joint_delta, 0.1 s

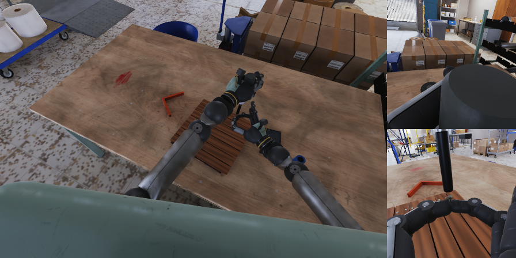R joints -1 34 -28 94 -9 17 117, 580 -119 156, 74 67 -3, 67 -74 0, 0, tips 0 -8 128, 23 89 140, 0 5 130, -23 92 138. L joints 11 -7 -32 96 -4 -16 92, 644 -155 334, 81 -59 4, -59 -81 2, 0, tips 0 -1 138, 23 31 53, 0 17 77, -23 34 48. Torso joints 817. Base. Camera 122 7 768, 51 7 -86, 14 -99 0

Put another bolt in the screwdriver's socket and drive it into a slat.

Rt500502499i500504497m500496498r500500500 L495499460494598510474500t500489495i498459467m502473440r502454471 T501 B500500500
